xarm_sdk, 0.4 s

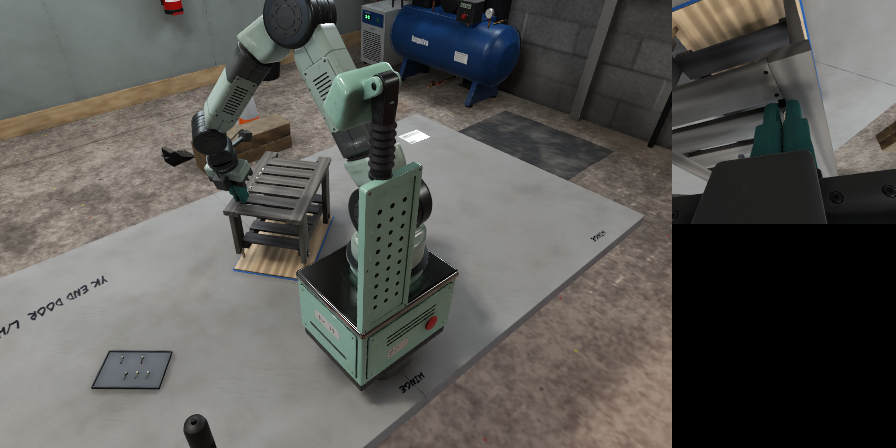R 426 71 985, 17 -29 -94, 85 52 -1, 6. Camera -491 473 1644, 63 -48 -61, -62 -79 -2
arm.set_servo_cartesian([425.6, 71.1, 985.0, -179.6, 19.3, 121.4])
arm.set_gripper_position(54)

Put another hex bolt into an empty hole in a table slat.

arm.set_servo_cartesian([425.5, 71.3, 982.8, -179.7, 19.3, 121.4])
arm.set_gripper_position(0)
